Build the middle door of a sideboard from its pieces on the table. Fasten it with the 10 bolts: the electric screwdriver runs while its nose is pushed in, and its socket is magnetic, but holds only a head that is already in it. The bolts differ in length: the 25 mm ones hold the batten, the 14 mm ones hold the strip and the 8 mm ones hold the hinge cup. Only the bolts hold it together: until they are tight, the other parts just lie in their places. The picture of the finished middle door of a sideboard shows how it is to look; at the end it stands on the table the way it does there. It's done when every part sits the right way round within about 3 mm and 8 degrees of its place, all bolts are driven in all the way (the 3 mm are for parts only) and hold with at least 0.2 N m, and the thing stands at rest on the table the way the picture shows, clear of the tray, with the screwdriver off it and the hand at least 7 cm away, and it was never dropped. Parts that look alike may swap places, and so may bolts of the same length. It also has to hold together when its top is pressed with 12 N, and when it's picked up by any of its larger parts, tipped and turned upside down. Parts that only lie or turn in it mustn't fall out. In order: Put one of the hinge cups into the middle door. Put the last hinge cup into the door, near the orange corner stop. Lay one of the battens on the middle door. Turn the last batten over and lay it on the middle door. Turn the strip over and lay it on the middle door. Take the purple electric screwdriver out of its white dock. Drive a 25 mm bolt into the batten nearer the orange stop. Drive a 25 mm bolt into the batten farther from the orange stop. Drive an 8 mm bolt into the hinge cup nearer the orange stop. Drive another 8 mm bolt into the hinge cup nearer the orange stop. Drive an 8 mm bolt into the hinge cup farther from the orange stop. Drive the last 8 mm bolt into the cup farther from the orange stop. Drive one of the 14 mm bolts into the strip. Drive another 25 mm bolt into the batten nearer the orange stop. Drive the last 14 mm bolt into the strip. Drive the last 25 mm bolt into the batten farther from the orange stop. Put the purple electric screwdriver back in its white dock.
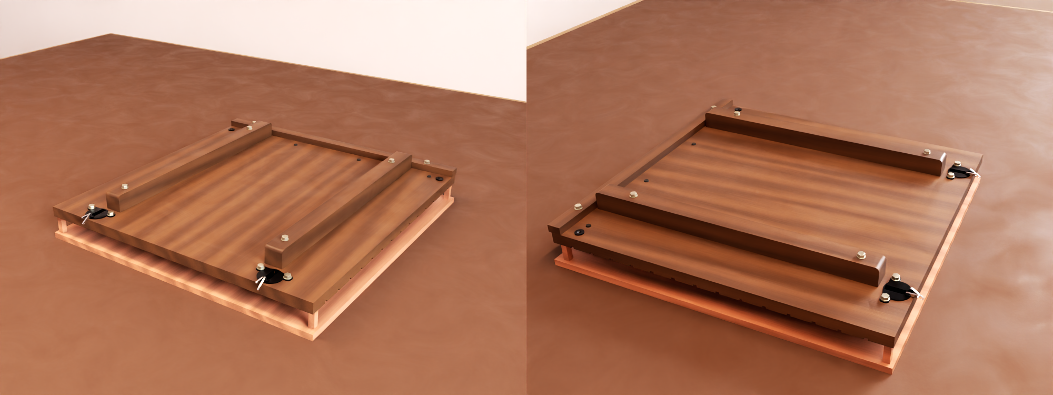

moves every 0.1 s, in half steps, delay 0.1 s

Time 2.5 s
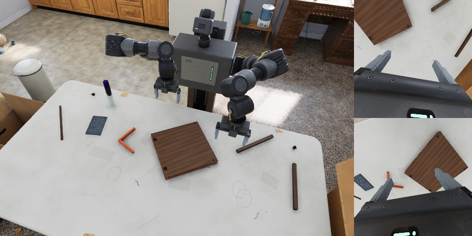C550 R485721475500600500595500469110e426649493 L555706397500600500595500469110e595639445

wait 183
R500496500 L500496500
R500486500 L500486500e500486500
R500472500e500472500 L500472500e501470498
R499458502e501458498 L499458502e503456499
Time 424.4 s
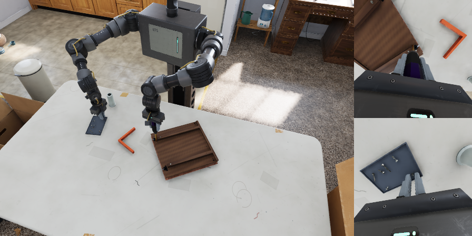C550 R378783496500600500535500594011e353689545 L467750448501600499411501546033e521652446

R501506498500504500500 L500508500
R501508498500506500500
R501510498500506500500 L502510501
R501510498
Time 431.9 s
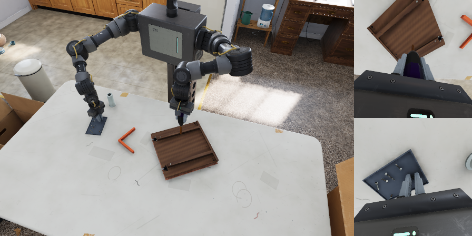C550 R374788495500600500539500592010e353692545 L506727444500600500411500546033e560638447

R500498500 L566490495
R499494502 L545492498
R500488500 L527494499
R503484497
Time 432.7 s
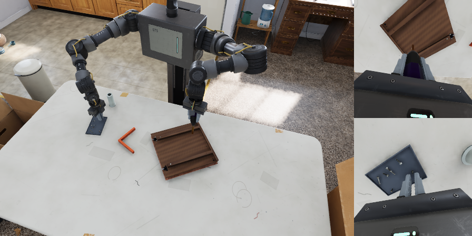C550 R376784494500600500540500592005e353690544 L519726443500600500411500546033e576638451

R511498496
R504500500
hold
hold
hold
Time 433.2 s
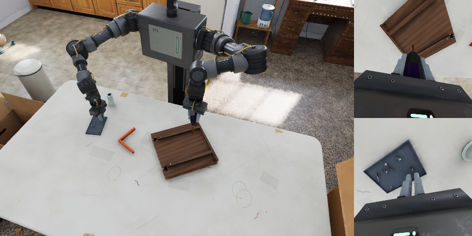C550 R378784493500600500539500592008e354690543 L519726443500600500411500546033e576638451

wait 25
R497502501500502500500
R497504503500506500500
R495506502500508500500
R495506502500508500500
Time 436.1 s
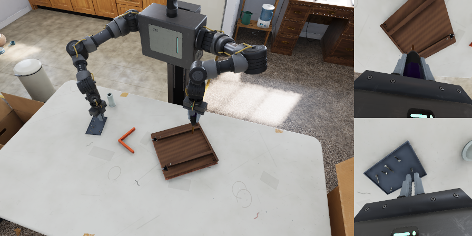C550 R377784493500600500542500591008e354691543 L519726443500600500411500546033e576638451

R495506502500508500500
R497508503
R497510501
R500510500
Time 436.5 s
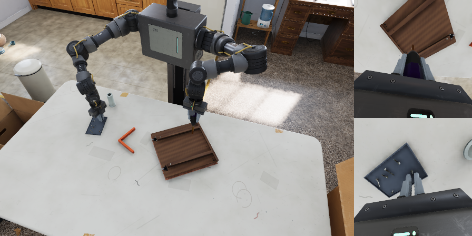C550 R376786494500600500546499589008e354692544 L519726443500600500411500546033e576638451

R502508501
R502508501
R500506500
R500506500
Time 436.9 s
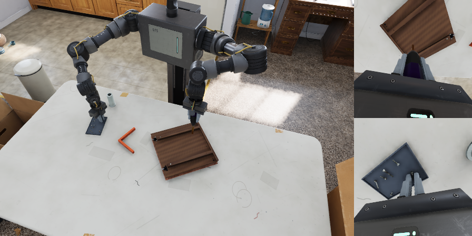C550 R377788494500600500546499589008e355693544 L519726443500600500411500546033e576638451

hold
R500500500
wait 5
R499500502500500500497
hold
hold
R500500500500500500506
hold
hold
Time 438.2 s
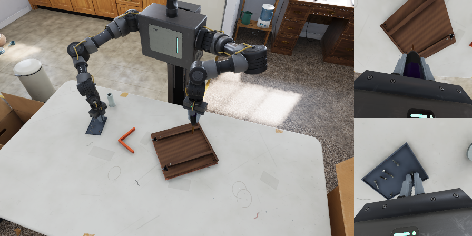C550 R377788493500600500546499589008e355693544 L519726443500600500411500546033e576638451

R500500500498500499497
hold
hold
R499500502500500500506
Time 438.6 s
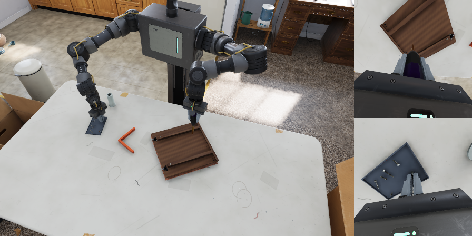C550 R377788493501600500546500589004e355693544 L519726443500600500411500546033e576638451

R499500502500500500506
hold
hold
hold
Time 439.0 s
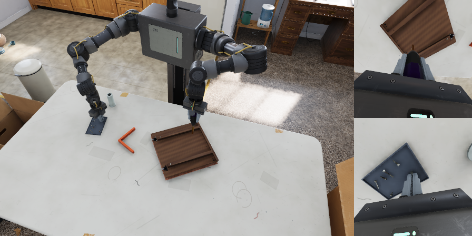C550 R376788493501600500546500589002e354693544 L519726443500600500411500546033e576638451

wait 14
R500498500 L497496501
R502488501 L489496506
R502474501 L474494513
R499454502e492466498 L455492521
R499440502500498500500e490448498 L439490527
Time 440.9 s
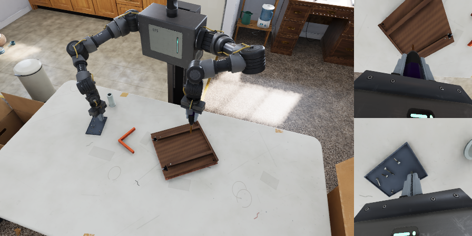C550 R377784493501600500546500589002e354692544 L516725445500600500411500546033e574638451

R510432498497486497500 L422490535
R522436495493470490500 L409490540
R535452492488452483500 L403488544
R544468490481436478500 L403486544e402482503
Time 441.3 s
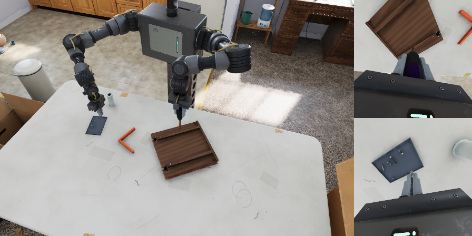C550 R380771493505600496532502595002e351682545 L499724452501600500411501546033e558635448

R557482486471420476500 L406488543
R564488485463410474500 L406486543
R568490485455406477500 L409488540
R567488482449410481500 L412488539
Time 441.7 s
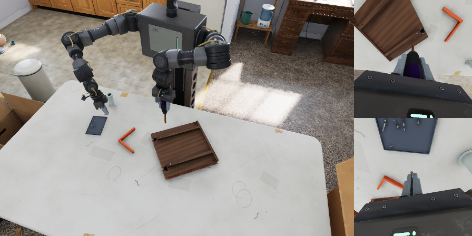C550 R392767490527595485476522595002e348682552 L479721460501600500411501546033e538632449

R565488483446416484500 L410488538e411490527
R564488485442420487500 L407488539
R566488486436422491500 L407488541
R567486484429424492500 L407488541
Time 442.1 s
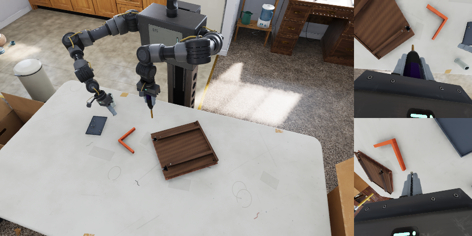C550 R405765487550582473434556549002e345687558 L460720468501600500411501546033e518631454

R567486484424428494500e501530518 L409490540
R567486484418432496500 L417494537
R564486485417440499500 L434500529
R561486486416448501500 L452506522
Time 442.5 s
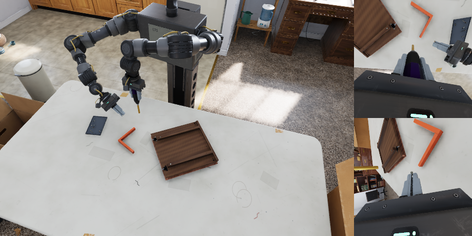C550 R419762483569562464429566476002e346693561 L441718476501600500411501546033e500631463

R561486486411454501500 L473508512
R561486486408456504500 L489508506
R556488488416464506500
R546488490429474505500
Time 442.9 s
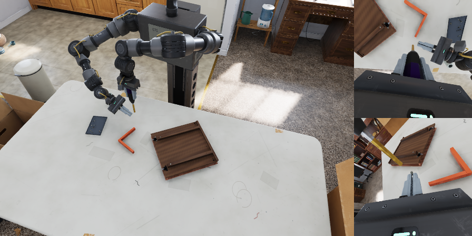C550 R431759480582538457445530422002e348702562 L436720479500600500411501546033e493633466

R531492494448484503500e512522492
R521494497464490501500 L500496500
hold
hold
